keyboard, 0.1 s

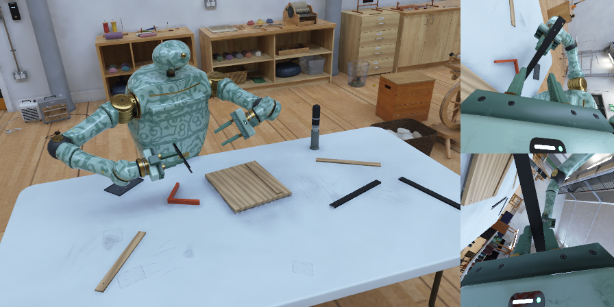R -228 670 1293, 90 -2 44, -35 -63 70, 24. L -68 616 1336, -89 43 -17, -46 -78 41, 43. Base. Camera 893, -2 46 89, 100 5 0

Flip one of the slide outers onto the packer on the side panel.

R> d14 f2 w10 i5 q1 l1 x10
